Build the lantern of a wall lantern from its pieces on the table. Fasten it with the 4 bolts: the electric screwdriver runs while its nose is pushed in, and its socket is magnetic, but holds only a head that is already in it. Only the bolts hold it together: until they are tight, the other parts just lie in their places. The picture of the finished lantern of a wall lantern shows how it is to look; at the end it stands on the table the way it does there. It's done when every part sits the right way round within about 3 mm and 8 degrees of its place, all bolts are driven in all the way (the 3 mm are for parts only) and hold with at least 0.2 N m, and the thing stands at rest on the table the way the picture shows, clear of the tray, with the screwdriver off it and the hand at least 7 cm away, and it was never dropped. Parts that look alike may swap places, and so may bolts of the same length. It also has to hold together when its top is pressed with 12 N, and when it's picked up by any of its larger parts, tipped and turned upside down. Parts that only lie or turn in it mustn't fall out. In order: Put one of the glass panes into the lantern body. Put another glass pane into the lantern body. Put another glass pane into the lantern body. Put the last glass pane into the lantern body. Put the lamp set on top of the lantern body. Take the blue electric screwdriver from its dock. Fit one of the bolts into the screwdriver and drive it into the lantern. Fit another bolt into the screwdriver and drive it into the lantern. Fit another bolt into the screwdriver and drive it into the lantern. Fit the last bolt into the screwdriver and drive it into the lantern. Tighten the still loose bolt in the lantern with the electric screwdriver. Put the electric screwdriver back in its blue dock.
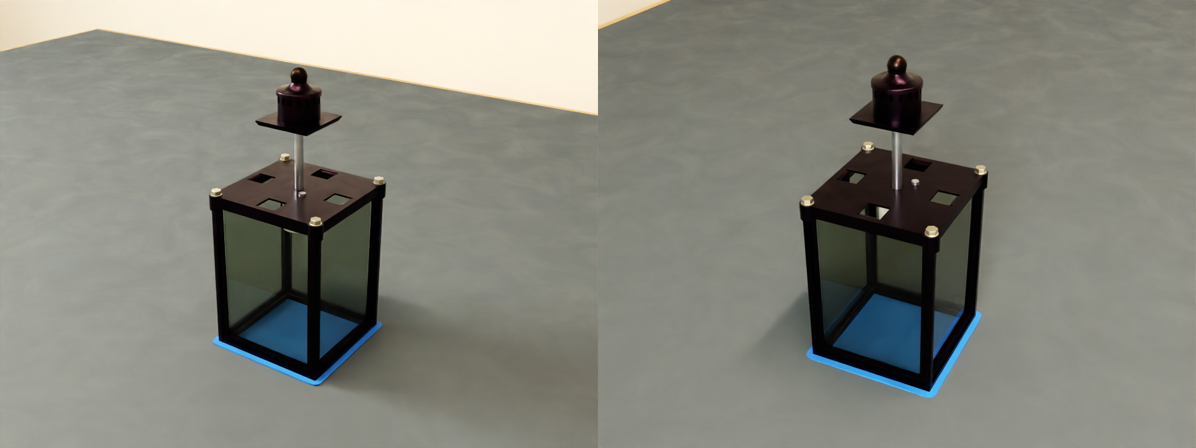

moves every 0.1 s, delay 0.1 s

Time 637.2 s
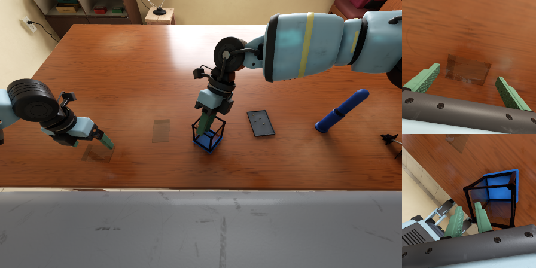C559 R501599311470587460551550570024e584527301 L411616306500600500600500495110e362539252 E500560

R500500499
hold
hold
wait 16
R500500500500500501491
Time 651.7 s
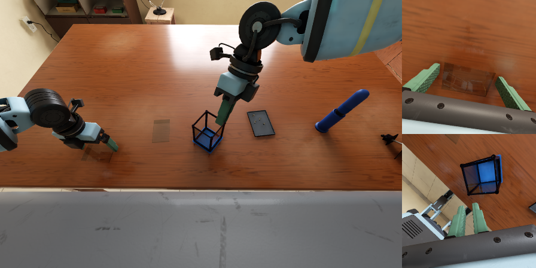C559 R516584310476592469555539574015e595515296 L411625308500600500600500494110e363542254 E500560

R551487493510500492500 L500504500
R550486494510500492500
R551485495510500491500e531484469
R551485496509500491500e532492468
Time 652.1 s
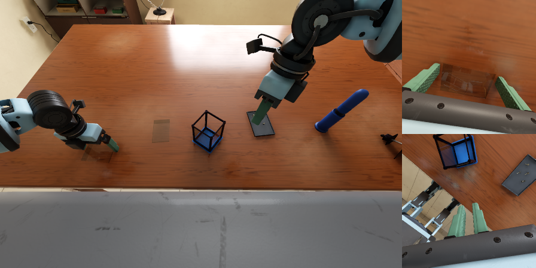C559 R538578307486598484558521579015e611507284 L411625308500600500600500494110e363542255 E500560

R548486496509500492500e533504469
R544488497508500493500e531511472
R534490498506500494500e523513479
R523493498504499495500
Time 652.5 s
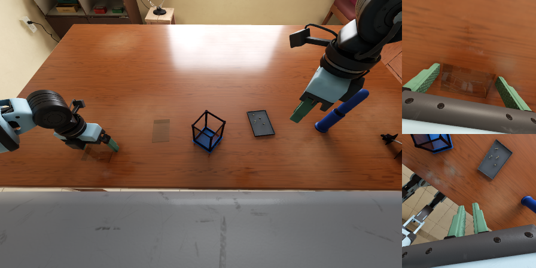C559 R558572306497600497560504580015e625507271 L411626308500600500600500494110e363542255 E500560

R512497499
R504498501501500499500
R500500501
hold
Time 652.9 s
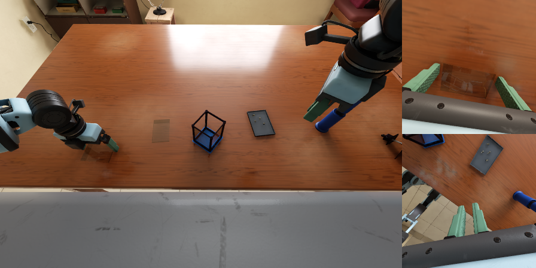C559 R563570305500600500559500580015e630509266 L411625308500600500600500494110e363542255 E500560

hold
hold
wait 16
L500502500500500500475
hold
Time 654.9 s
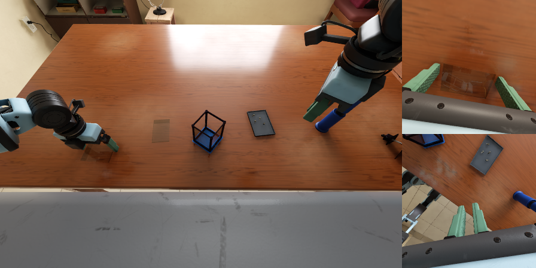C559 R563570305500600500559500580015e629509266 L411625308500600500600500494110e363542255 E500560

hold
hold
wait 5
Le499516493
hold
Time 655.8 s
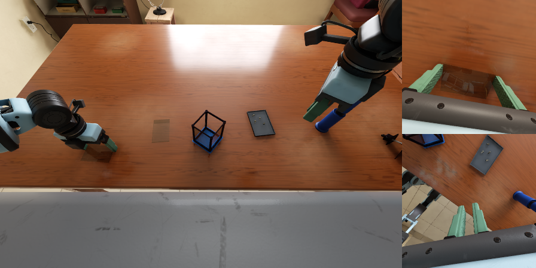C559 R563570305500600500560500580015e629509266 L411625308500600500600500494099e363542255 E500560

hold
hold
hold
hold
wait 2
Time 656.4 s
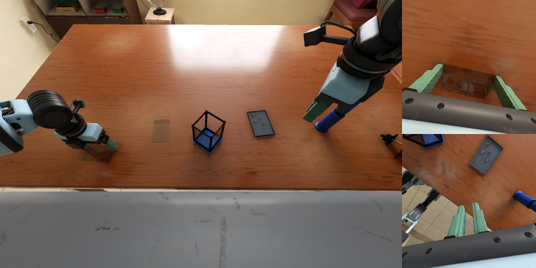C559 R563571305500600500560500580015e629509266 L411625308500600500600500494099e363546253 E500560

hold
hold
hold
hold
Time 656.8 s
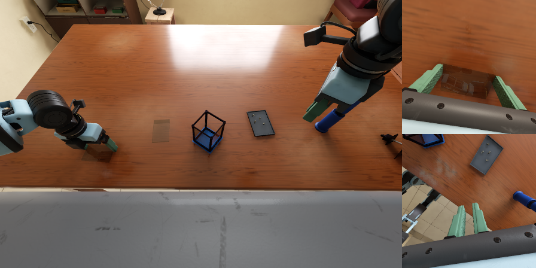C559 R563570305500600500560500580015e629509266 L411625308500600500600500494099e363546253 E500560

hold
L499496499
L500488499
L503477500500503499500
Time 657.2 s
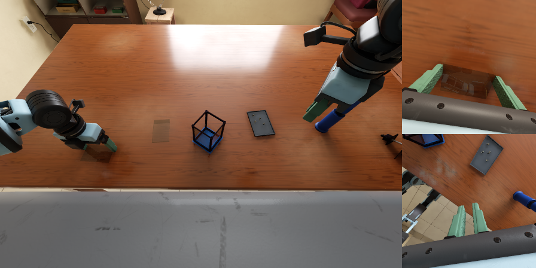C559 R563570305500600500559500580015e629509266 L411624308500600500600500494099e363546253 E500560

L507470499500508498500
L513473500500517496500
L519480502501526493500
L523486502502531492500
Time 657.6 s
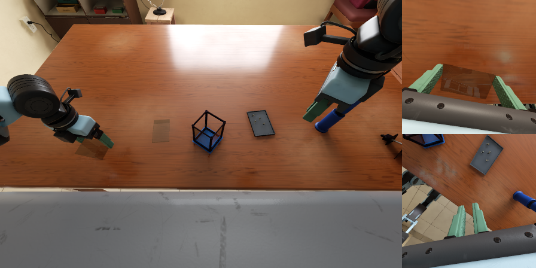C559 R563570305500600500559500580015e629509266 L415613308505600500597495475099e362543252 E500560

L524488502503533492500
L525490502504533492500
L524490501505532492500e503497506
L524490501506531492500
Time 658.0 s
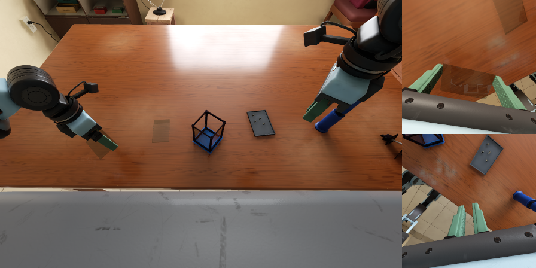C559 R563571305500600500560500580015e629509266 L426608309517599500573488432099e363543254 E500560

L524490501507531492500
L524491501508531491500
L523489501509531491500
L524488501510531492500
